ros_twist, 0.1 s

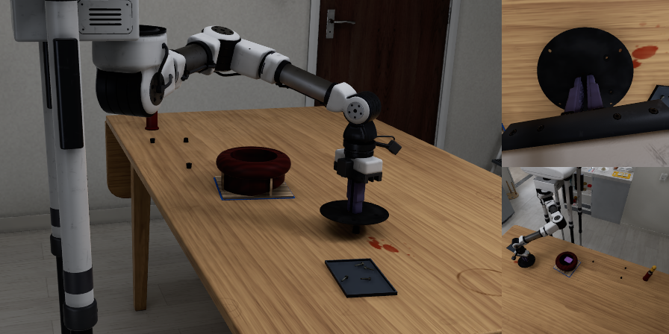R 733 13 818, 1 0 -100, 18 -98 0, 7. Base. Camera 22 -1281 1347, 32 90 -29, 94 -33 3

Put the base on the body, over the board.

twist: {linear: {x: -0.037, y: 0.111, z: 0.116}, angular: {x: 0.00, y: 0.00, z: -0.67}}
gripper: {position: 0.000}
cmd_vel: {linear: {x: 0.000, y: 0.000}, angular: {z: 0.00}}
